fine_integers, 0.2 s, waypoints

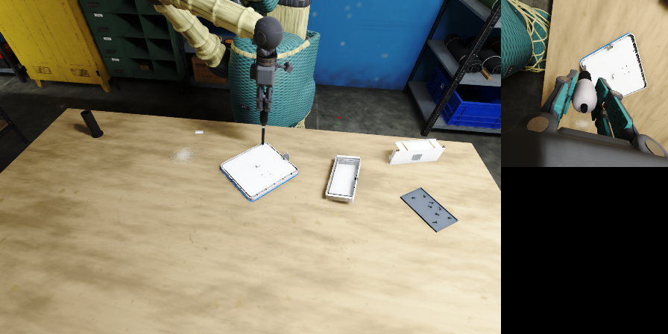R 434 240 215, -1 -2 -100, 91 41 -1, 33. Base. Camera 1134 634 750, -57 -37 -73, -54 84 -1
43393,24048,21530,17001,26392,-273,3270,0,0,0

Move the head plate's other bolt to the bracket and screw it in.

43351,24121,21417,16997,26391,-278,45,-2,1,-4
